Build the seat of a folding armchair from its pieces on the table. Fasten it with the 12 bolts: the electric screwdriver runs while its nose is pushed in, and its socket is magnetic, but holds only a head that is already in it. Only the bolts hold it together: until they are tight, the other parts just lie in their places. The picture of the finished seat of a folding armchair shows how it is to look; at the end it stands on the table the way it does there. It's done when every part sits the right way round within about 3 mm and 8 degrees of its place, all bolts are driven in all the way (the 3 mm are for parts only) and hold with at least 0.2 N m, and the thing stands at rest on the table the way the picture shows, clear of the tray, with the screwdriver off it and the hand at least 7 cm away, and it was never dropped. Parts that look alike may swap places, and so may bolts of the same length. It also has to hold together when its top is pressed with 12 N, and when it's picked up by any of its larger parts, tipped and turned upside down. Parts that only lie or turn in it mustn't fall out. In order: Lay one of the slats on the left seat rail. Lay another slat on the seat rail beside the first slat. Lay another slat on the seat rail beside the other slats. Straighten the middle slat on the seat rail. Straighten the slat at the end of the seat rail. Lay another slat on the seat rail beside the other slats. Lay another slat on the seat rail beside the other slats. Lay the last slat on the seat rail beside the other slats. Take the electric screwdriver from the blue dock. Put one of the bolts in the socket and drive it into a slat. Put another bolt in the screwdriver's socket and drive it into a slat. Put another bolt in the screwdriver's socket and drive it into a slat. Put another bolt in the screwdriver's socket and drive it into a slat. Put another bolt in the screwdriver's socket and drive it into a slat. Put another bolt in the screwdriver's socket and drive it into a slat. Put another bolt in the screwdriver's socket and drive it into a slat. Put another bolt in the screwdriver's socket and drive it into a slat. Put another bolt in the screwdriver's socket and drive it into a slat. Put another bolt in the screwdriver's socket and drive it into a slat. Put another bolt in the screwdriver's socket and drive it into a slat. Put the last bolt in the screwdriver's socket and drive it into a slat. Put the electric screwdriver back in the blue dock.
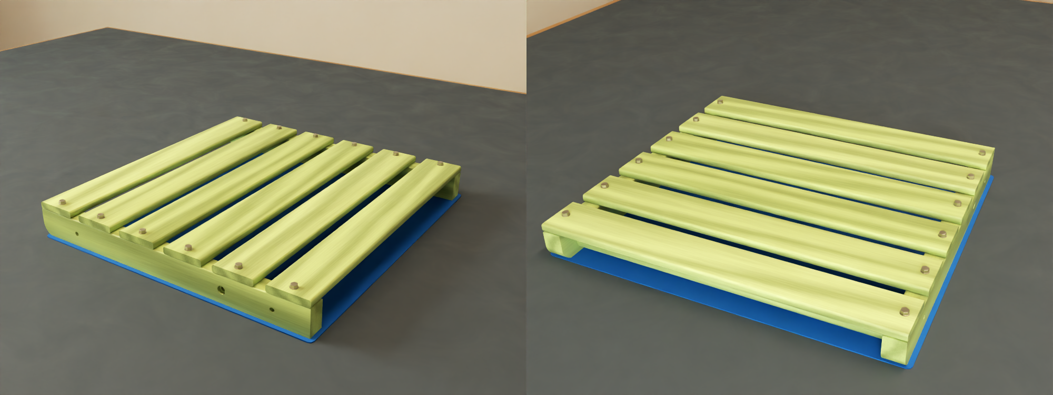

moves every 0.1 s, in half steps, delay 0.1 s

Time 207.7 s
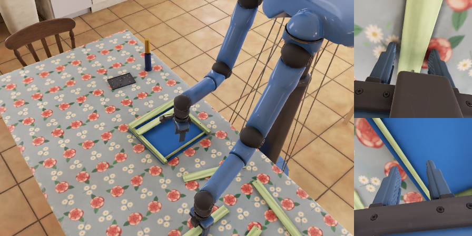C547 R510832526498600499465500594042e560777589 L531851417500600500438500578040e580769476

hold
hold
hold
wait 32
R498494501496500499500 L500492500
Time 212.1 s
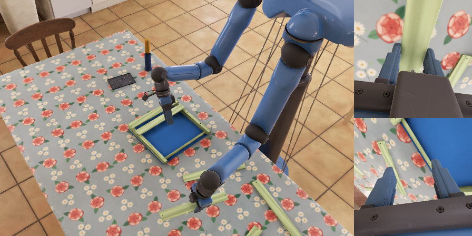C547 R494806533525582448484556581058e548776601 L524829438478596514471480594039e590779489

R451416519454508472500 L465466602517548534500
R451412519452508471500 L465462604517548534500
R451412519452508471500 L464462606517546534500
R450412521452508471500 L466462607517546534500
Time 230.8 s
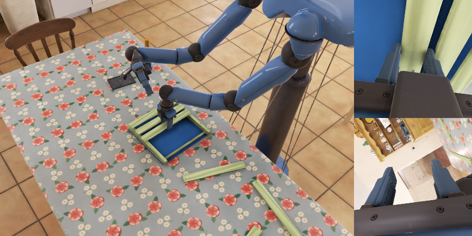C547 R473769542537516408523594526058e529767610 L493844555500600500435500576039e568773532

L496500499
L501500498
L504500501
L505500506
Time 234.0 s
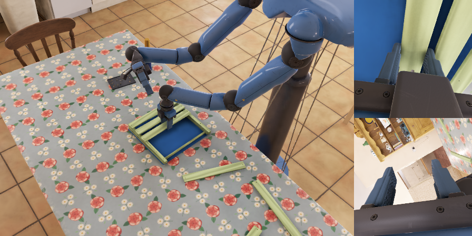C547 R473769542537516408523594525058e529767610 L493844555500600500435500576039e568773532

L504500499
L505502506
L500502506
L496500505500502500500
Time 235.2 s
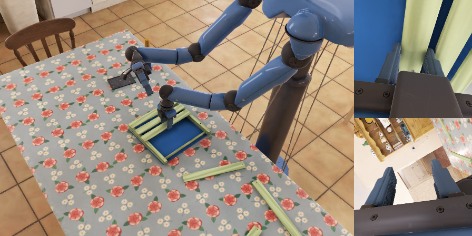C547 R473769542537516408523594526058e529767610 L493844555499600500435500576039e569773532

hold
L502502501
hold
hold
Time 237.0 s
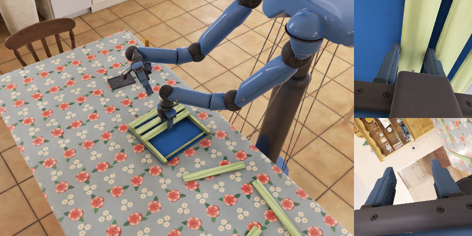C547 R473769542537516408523594525058e529767610 L493844556500600500436500577042e569773532

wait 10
R497500510500502500500
R488500526500506500500 L501498498
R482500545500510500500 L501492496
R477498562500514500500 L502484499
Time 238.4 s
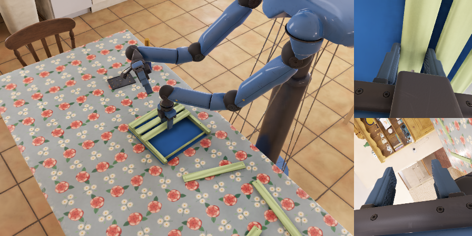C547 R471769546534516407524594525058e530768613 L493844555500600500436500577042e569773532

R475498570500516500500 L502474499
R476500568500516500500 L501462498500500500516
R480502553500512500500 L487456488500494500500
R486500533500508500500 L467454469500484500500
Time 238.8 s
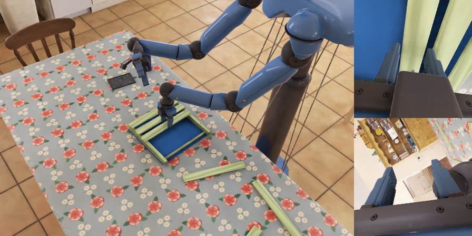C547 R466769561523516404527594522058e531769620 L493837555499600500435500576042e569773531

R490500518 L452462452500476500500
L440478442501474498500
L433488438500472500500
L429486437500470500500
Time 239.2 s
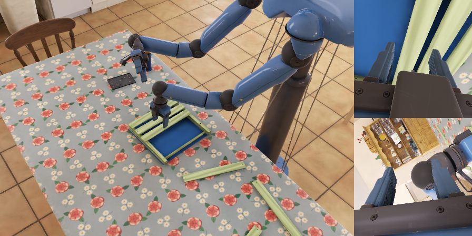C547 R464770564521516403528594521058e531769621 L484831546500600500424500566058e562769529

L433486438500470500500
L437486439499472502500
L450490452499478502500
L466492467500484500500
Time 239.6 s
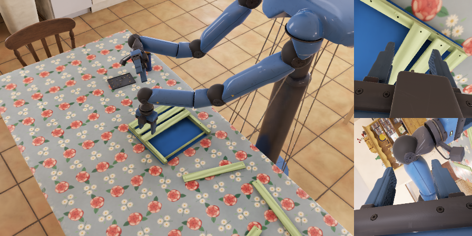C547 R464770564521516403528594521058e531769621 L467828530500600500411500545058e544753523

L482494482
L494496492499498502500
L500498500
hold
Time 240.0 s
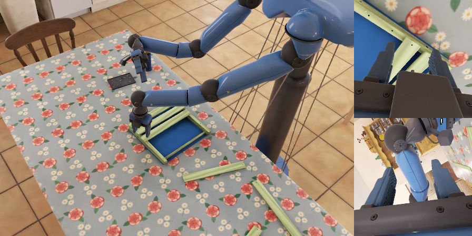C547 R464770564521516403528594521058e531769621 L464827527500600500408500540058e542750522

hold
hold
hold
hold
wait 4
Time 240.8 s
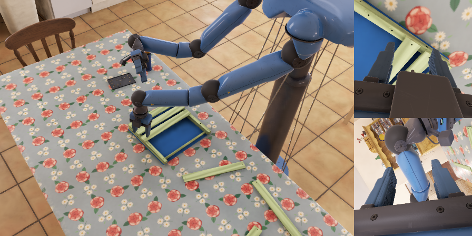C547 R464770564521516403528594521058e531769621 L464827527499600500408499540058e542750522

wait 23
L501496504500506500536
L503488511501520498500
L505478518501536496500
L505468525504548495500
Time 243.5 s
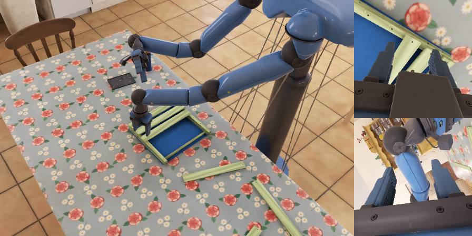C547 R464770564521516403528594521058e531769621 L464825529501600501416500554066e542750523

L508464529504556495500
L507462531504562495500
L510466530504560495500
L507466527504556495500
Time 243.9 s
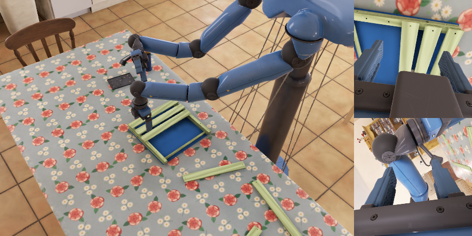C547 R464770564521516403528594521058e531769621 L466817536505600502447501585094e542749526

L506472523504546495500
L503480518503532497500
L502490509502518499500
hold
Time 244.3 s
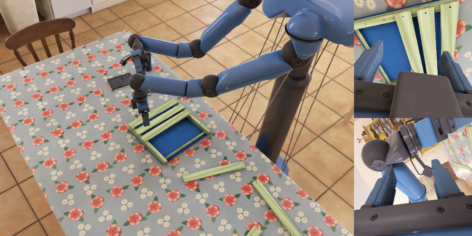C547 R464770564521516403528594521058e531769621 L466812540508600502471500596094e541748527

hold
hold
hold
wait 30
L504506507499498504460
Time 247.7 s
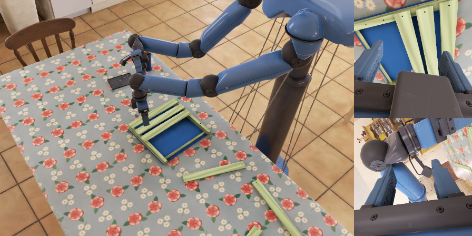C547 R464770564521516403528594521058e531769621 L466812540508600503472500596094e541748527

L511518520500492513460
L521532535504484520460
L531544551505478525500
L537552559504474522500
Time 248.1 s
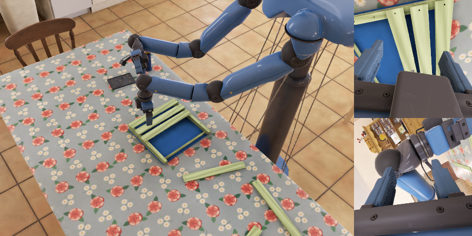C547 R464770564521516403528594521058e531769621 L470819547494600505461493592080e552761529

L542556561503472511463
L543554559500472500500
L544554557497472489500
L542546548494476484500
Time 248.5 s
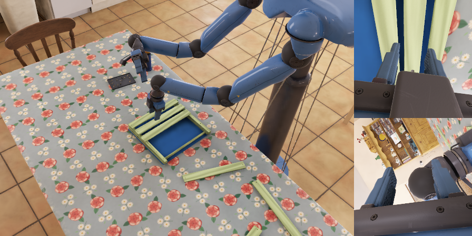C547 R464769564521516403528594521058e531769621 L480831560492600503443493582043e560767534

L531532534496484486500
L519516520497492491500
L510506509499496496500
hold
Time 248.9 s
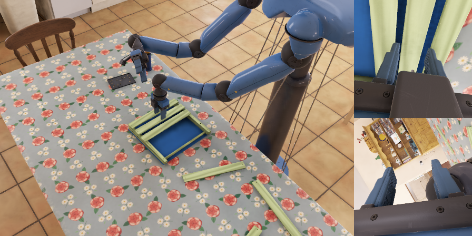C547 R464770564521516403528594521058e531769621 L485836565500600499436500577043e559765538

hold
hold
hold
hold
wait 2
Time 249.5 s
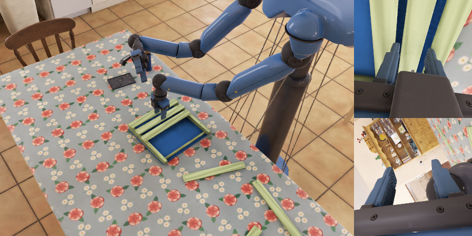C547 R464770564521516403528594521058e531769621 L485836565500600500436500576043e559765538

hold
L501510498
L501524498
L502526501
L501516502
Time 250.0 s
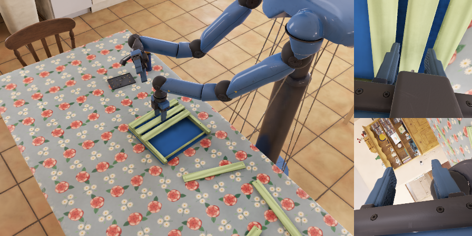C547 R464770564521516403528594521058e531769621 L485839565500600500436500576043e559764538

L499508502
L502504501
L502504501
L501506502
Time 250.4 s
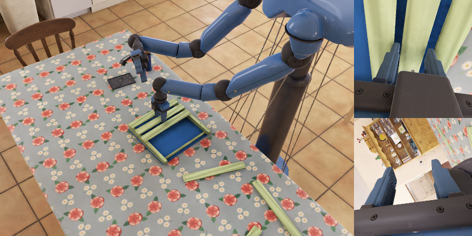C547 R464770564521516403528594521058e531769621 L485842565500600500436500577043e558764538

L499506502
L500504500
L500504500
L500504500
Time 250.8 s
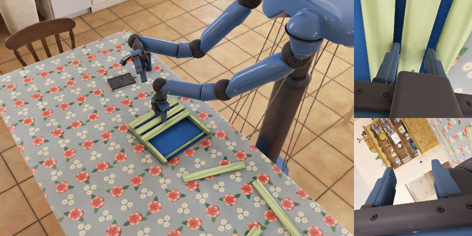C547 R464770564521516403528594521058e531769621 L485843566500600500436500577043e557763539

L502504501
hold
L500502500
hold
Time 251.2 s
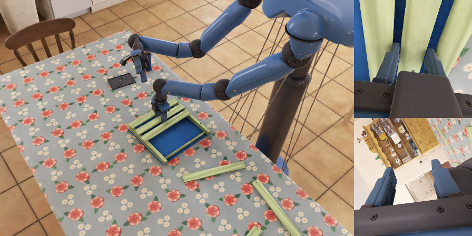C547 R464770564521516403528594521058e531769621 L485844566500600500436500577043e557763539

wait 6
L500500500500500500482
hold
hold
hold
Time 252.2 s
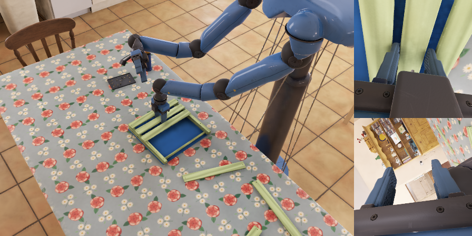C547 R464770564521516403528594521058e531769621 L485844566500600500436500576040e557763539

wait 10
L502498501
L502496501
L501496498
hold
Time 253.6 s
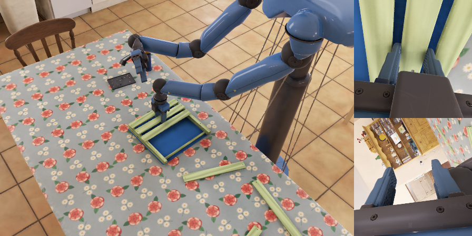C547 R464770564521516403528594521058e531769621 L485843566500600500436500577039e557763539

L499500496500498500500
L499500496
L499500498
hold
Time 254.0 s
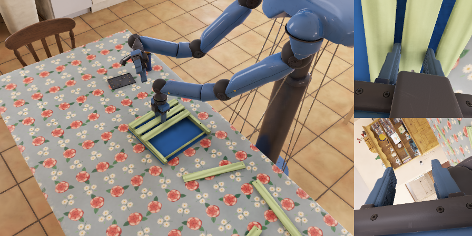C547 R464770564521516403528594521058e531769621 L485843565500600500435500576039e557763538

L500502500
L501502498
hold
L504502499
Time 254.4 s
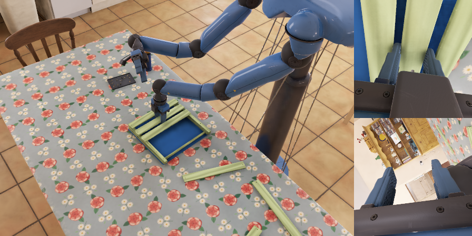C547 R464770564521516403528594521058e531769621 L485844565500600500435500576039e557763538

L504502501
L501502502
L499502504
L498502499
